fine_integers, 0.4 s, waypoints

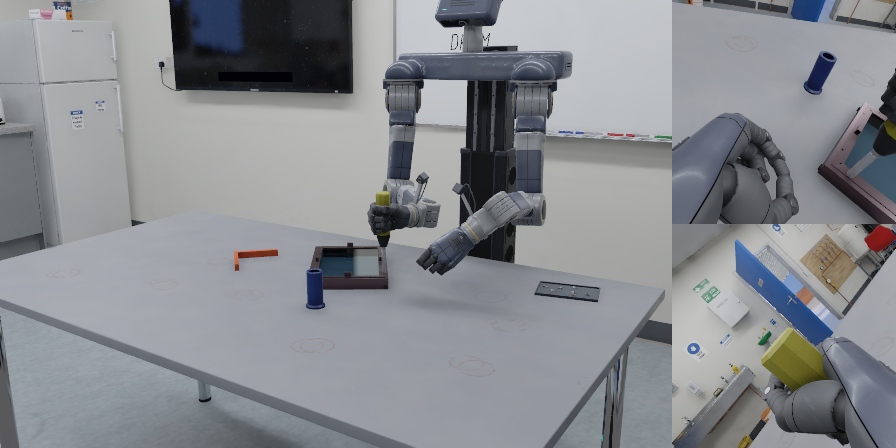R 599 38 197, 88 48 2, 47 -87 15, 0, tips 36 62 104, 20 35 71, 5 34 71, -9 29 68, -21 28 67. L 540 119 79, -14 -74 -66, -99 5 15, 0, tips 18 -40 106, 20 -50 107, 7 -44 69, -10 -41 61, -21 -40 56. Base. Camera 1998 937 602, -78 -58 -24, -59 81 -2
59931,3820,19668,-19407,-6504,-20473,0,3560,6231,10363,1967,3547,7114,545,3413,7130,-872,2912,6813,-2058,2833,6689,53979,11941,7912,16862,-16588,6009,0,1820,-3997,10610,1972,-5022,10707,660,-4375,6860,-957,-4076,6149,-2096,-4024,5560,0,0,0

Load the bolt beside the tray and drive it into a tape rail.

59916,3779,19302,-19234,-6416,-20623,0,3368,7388,9630,2059,4442,5310,552,4407,5473,-1059,4206,5010,-2275,3997,4422,54012,11943,7900,16862,-16586,6004,0,1846,-4179,10494,1994,-4883,10617,660,-4377,6874,-963,-4072,6152,-2072,-4028,5570,-3,-3,-1
